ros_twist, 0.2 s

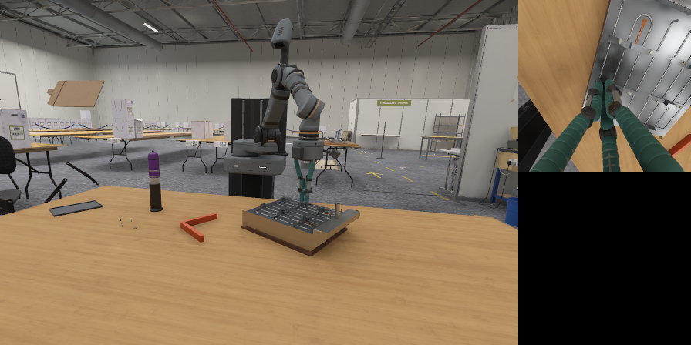R 468 311 843, -1 1 -100, 88 48 -1, 6. Base. Camera 1297 303 1086, -97 -18 -19, -19 98 2

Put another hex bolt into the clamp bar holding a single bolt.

twist: {linear: {x: 0.001, y: 0.000, z: -0.004}, angular: {x: 0.00, y: 0.00, z: 0.00}}
gripper: {position: 0.000}
cmd_vel: {linear: {x: 0.000, y: 0.000}, angular: {z: 0.00}}
